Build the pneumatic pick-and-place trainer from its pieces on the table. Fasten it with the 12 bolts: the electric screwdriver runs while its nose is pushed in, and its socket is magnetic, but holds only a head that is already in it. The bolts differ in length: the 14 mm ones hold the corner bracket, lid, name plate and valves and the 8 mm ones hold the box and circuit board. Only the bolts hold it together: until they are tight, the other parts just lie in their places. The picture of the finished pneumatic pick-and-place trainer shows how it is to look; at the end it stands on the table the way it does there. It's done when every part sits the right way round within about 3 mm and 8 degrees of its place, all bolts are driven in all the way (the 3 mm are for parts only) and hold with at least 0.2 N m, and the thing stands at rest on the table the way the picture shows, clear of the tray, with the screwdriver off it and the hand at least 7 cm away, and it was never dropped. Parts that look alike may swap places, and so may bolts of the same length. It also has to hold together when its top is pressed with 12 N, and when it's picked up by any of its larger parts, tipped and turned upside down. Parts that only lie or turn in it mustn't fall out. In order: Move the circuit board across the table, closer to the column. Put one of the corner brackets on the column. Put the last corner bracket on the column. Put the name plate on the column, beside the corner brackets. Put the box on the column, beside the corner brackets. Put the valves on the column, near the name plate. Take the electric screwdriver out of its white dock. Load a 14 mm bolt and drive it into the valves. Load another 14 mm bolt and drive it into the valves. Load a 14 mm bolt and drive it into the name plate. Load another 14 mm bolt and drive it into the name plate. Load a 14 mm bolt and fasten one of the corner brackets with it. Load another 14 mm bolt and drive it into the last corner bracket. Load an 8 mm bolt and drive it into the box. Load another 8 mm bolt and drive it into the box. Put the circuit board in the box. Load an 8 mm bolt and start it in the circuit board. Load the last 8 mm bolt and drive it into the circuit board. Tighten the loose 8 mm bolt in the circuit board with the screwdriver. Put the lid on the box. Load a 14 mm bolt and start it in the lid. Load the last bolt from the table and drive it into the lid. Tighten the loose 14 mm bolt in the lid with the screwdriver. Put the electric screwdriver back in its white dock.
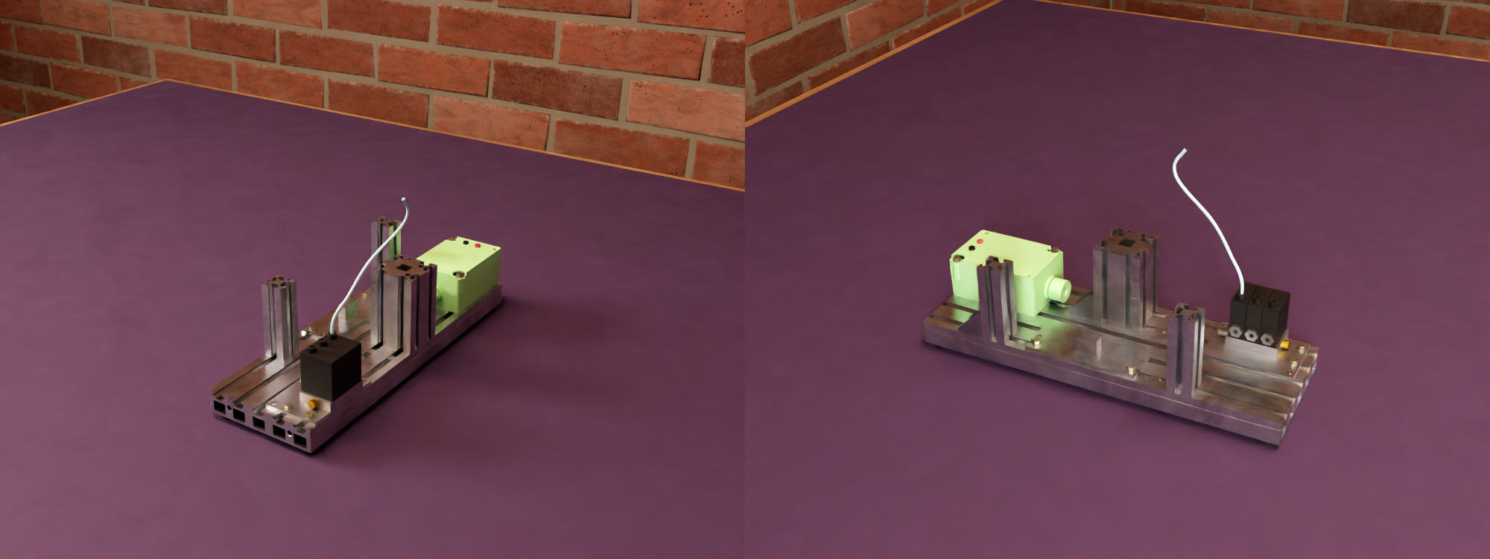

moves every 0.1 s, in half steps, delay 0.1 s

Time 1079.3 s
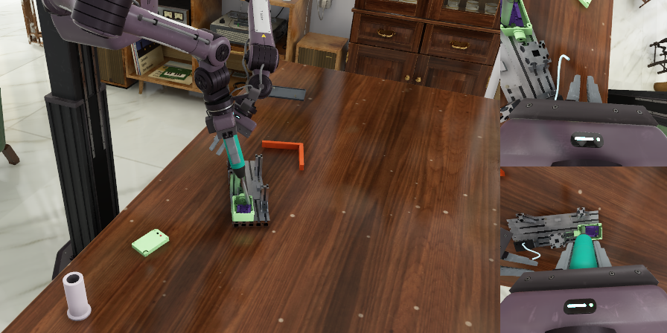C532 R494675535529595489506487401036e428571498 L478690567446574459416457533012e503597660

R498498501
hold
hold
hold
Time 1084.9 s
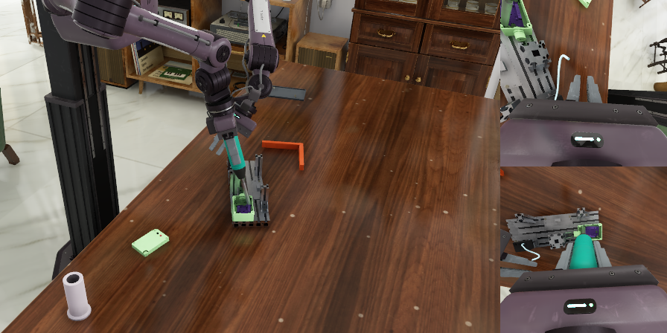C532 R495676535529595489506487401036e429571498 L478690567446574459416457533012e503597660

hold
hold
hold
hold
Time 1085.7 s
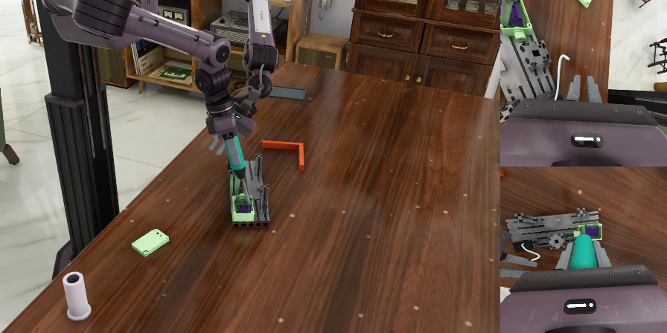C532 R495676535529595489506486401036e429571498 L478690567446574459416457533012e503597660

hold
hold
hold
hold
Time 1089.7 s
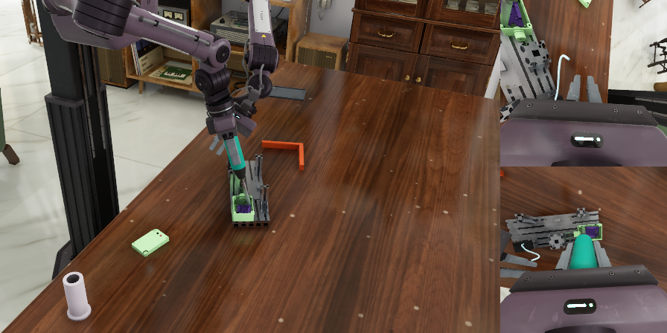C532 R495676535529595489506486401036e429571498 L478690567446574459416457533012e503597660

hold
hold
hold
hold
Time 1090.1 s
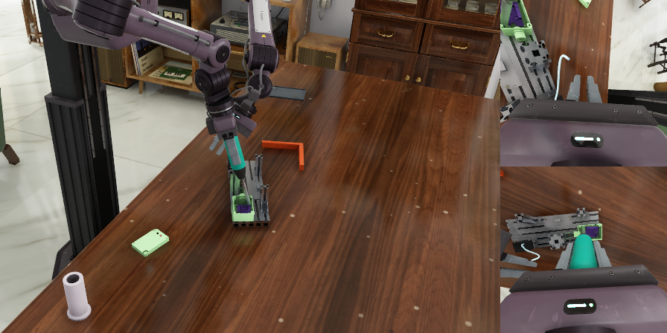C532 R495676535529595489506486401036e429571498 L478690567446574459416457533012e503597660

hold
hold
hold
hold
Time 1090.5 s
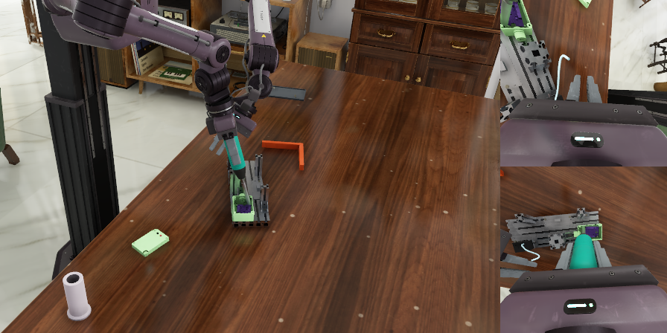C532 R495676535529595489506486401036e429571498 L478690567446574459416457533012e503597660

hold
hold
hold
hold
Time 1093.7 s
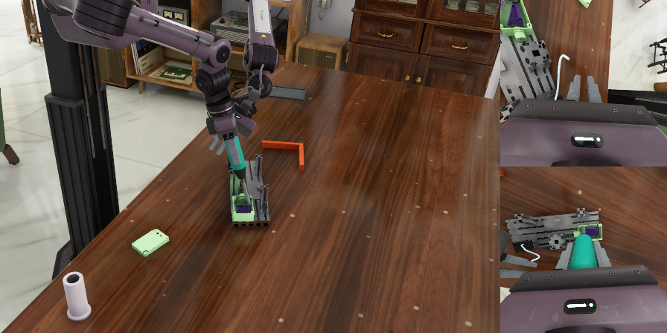C532 R495676535529595489506486401036e429571498 L478690567446574459416457533012e503597660

R496492501
hold
R496492501
hold
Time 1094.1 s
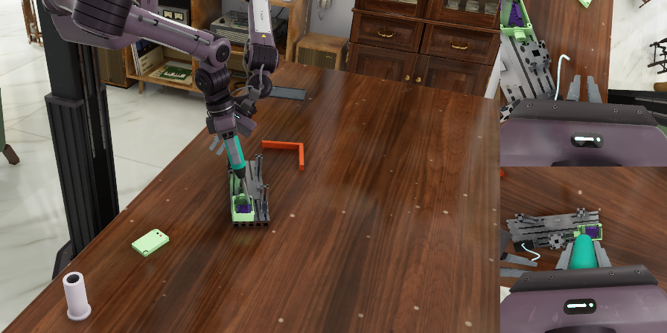C532 R495675535529595489506486401036e429571498 L478690567446574459416457533012e503597660

R495492504
hold
R497494503
R496494501
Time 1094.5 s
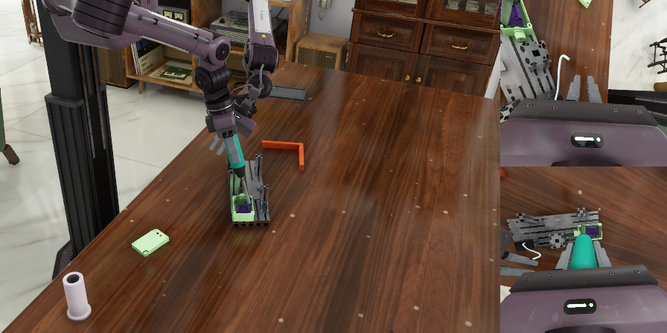C532 R494674535529595489506486401036e428571498 L478690567446574459416457533012e503597660

R496492501
hold
R497492503
R498490504
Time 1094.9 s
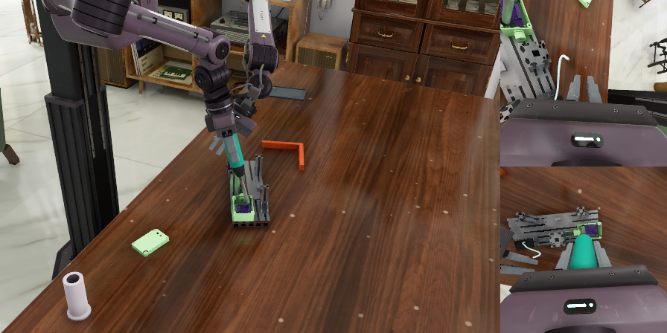C532 R494674535528595489506486401036e428571498 L478690566446574459416457533012e503597660

R497490505
R495492504
R497490503
R497488503
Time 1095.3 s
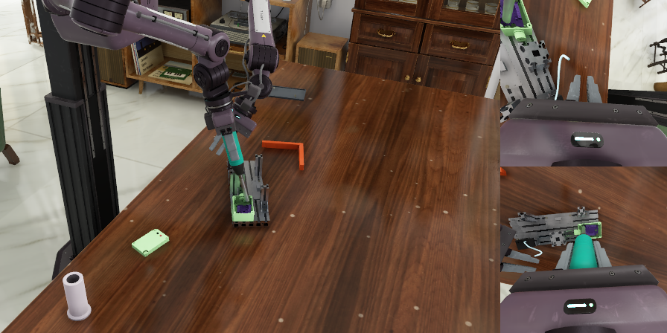C532 R493673535528595489506486401036e428570497 L478690567446574459416457533012e503597660

R495490504
hold
hold
R498496501
hold
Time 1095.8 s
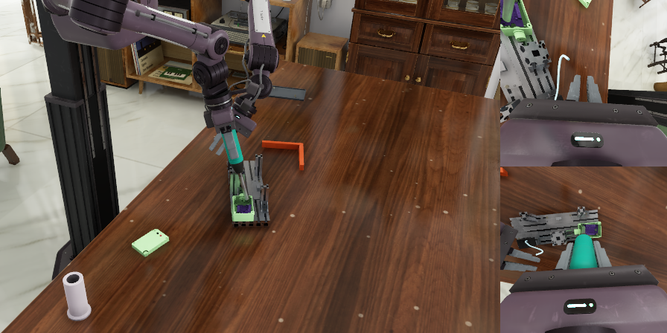C532 R493672535528595489506486401036e427569497 L478690567446574459416457533012e503597660

hold
hold
hold
hold
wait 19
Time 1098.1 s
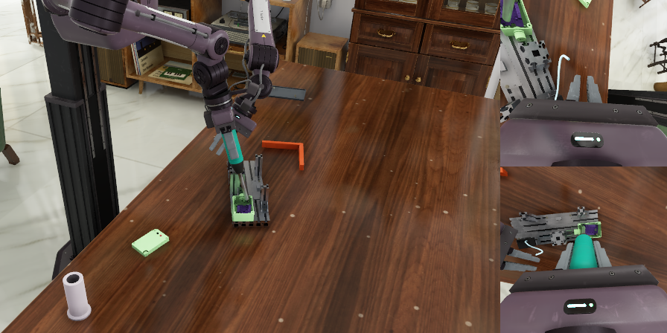C532 R493672535528595489506486401036e427570497 L478690567446574459416457533012e503597660

hold
hold
hold
hold
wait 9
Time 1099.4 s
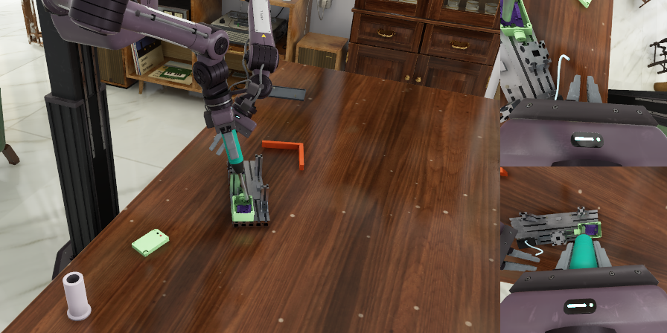C532 R493672535528595489506486401036e427570497 L478690567446574459416457533012e503597660

hold
hold
hold
hold
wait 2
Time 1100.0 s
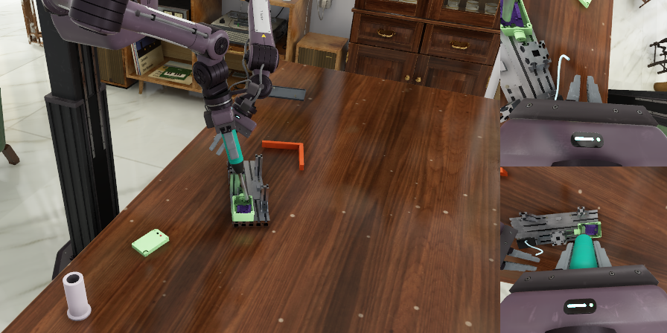C532 R493672535528595489506486401036e427570497 L478690567446574459416457533012e503597660

hold
hold
hold
hold
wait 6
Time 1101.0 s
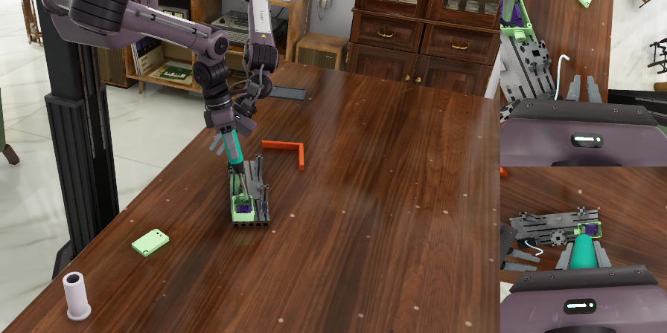C532 R493672535528595489506486401036e427570497 L478690567446574459416457533012e503597660

hold
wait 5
R501494502501500502500
R503492500503500503500
R506490498502500509500
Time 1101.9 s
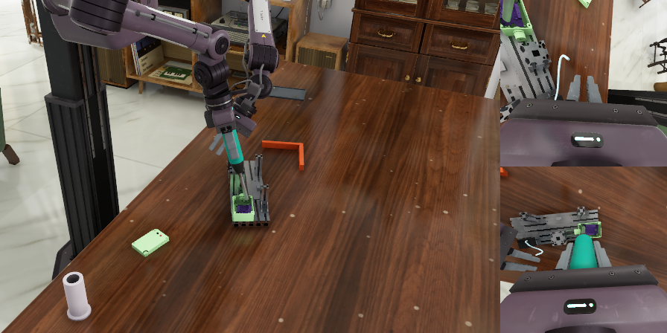C532 R494671535527596489506487401036e427569497 L478690567446574459416457533012e503597660

R509490495505500515500
R513490494509500516500
R513492491507500518500
R513494494506500516500
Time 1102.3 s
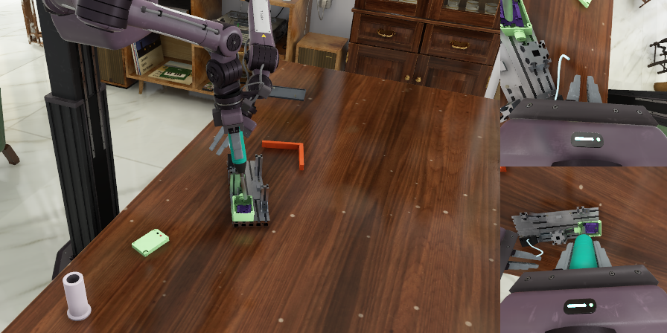C532 R496670533516599494507493401036e430569499 L478690567446574459416457533012e503597660

R513496494505500515500
R512496495505500515500
R510498497506500513500e530498522
R507498499505500509500
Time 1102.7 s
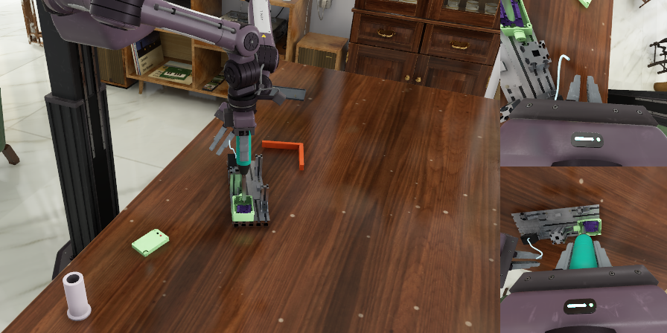C532 R499670531504600499508498400036e435569503 L478690567446574459416457533012e503597660

R504496499501500504500
hold
R498494501500500500500
hold
hold
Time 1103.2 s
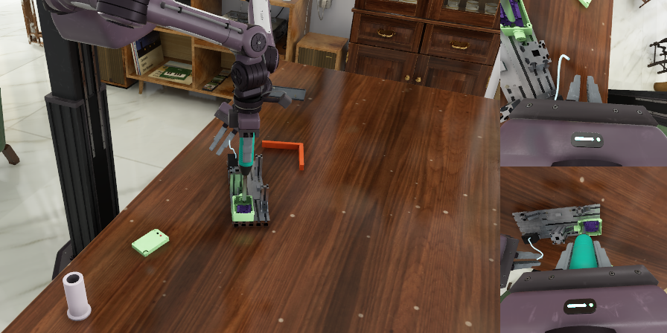C532 R500671531500600500508500400036e438568505 L478690567446574460416457533012e503596659

hold
hold
hold
hold
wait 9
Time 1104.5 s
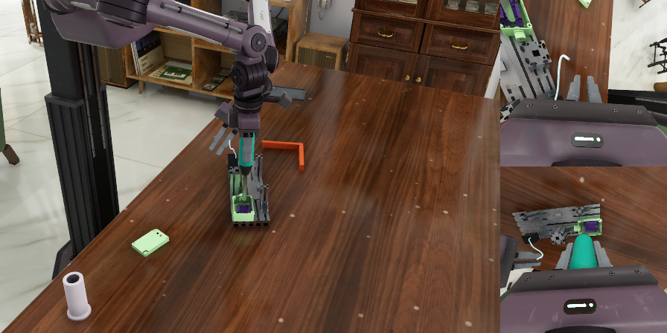C532 R500670531500600500508500400036e438568505 L478690567446574459416457533012e503596659

hold
hold
hold
hold
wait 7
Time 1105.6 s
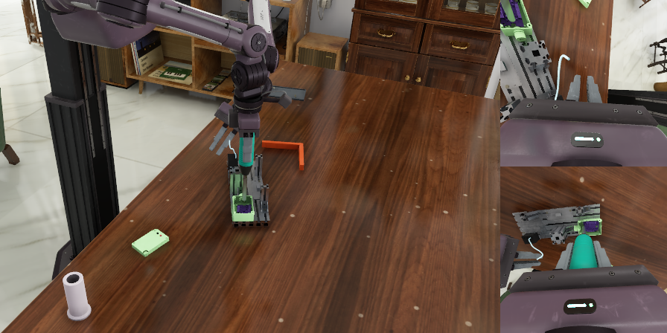C532 R500670531500600500508500400036e438568505 L478690567446574459416457533012e503596659

hold
hold
hold
hold
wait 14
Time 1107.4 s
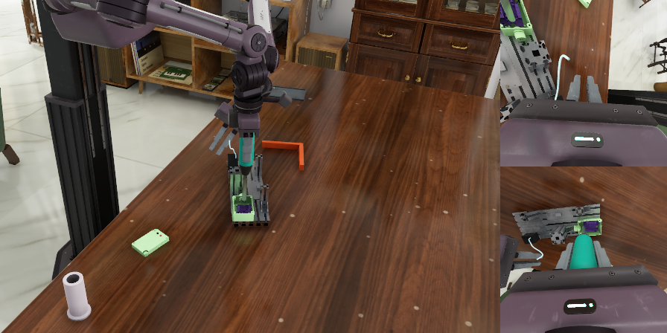C532 R500670531500600500508500400036e438568505 L478690567446574459416457533012e503596659

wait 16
R498500501
R498504501
R497504503
R498504504
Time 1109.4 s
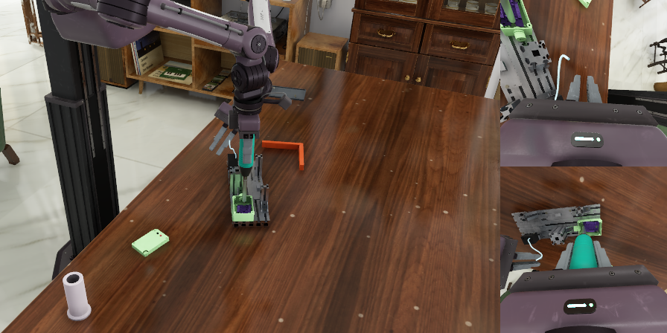C532 R500672531500600500508500400036e438569505 L478690567446574459416457533012e503596659

R498504504
R498502501
R498502501
hold
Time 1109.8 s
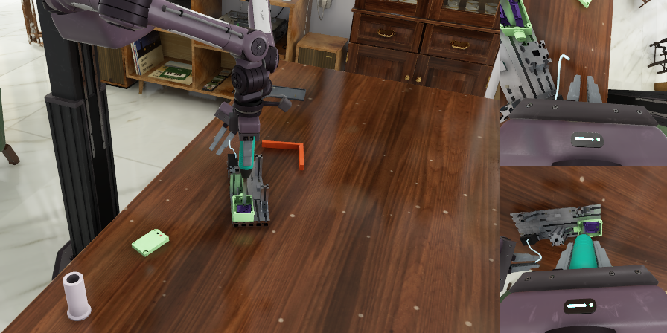C532 R501673531501600500508500400036e438570505 L478690567446574459416457533012e503596659

hold
hold
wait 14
R497496503
R494496502
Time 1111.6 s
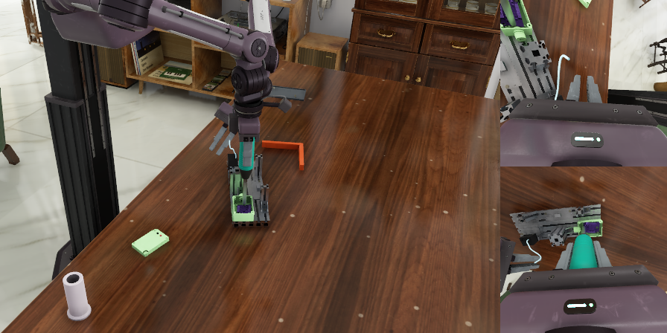C532 R500673531500600500508500400036e439570505 L478690567446574459416457533012e503596659

R494496502
hold
R496496501500500503500
hold
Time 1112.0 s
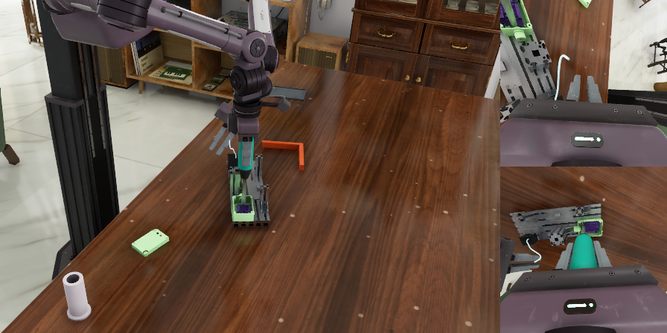C532 R500673531501600500508500400036e438570505 L478690567446574459416457533012e503596659

R495496504
hold
hold
R494494502
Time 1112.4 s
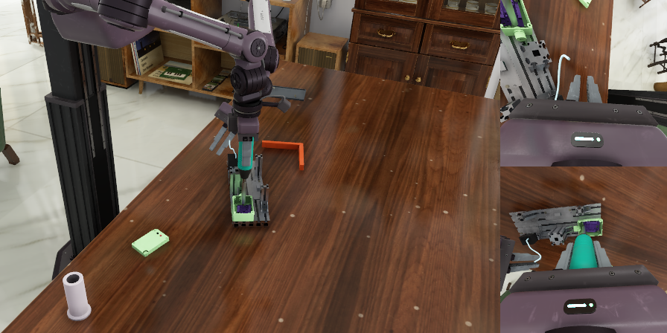C532 R500673531500600500508500400036e438570505 L478690567446574459416457533012e503596659

hold
hold
hold
hold
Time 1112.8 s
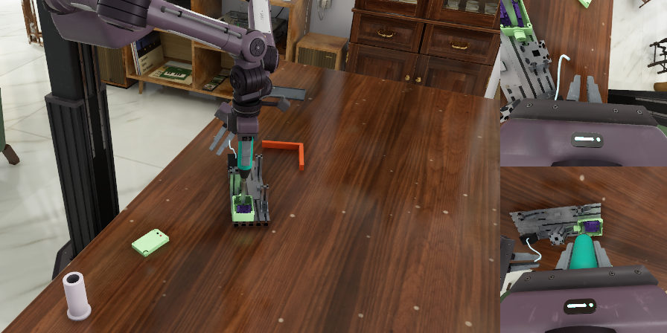C532 R500673531501600500508500400036e438570504 L478690567446574459416457533012e503596659

hold
hold
hold
hold
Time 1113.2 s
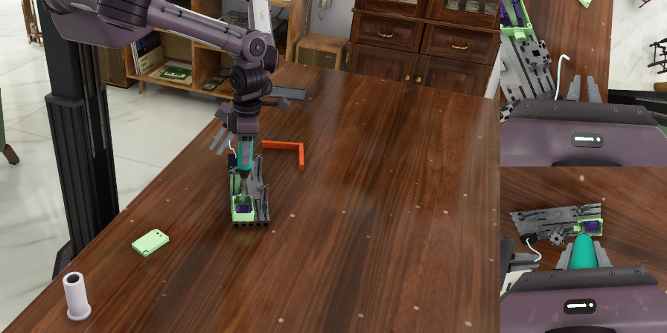C532 R500673531501600500508500400036e438570504 L478690567446574459416457533012e503596659

hold
hold
hold
hold
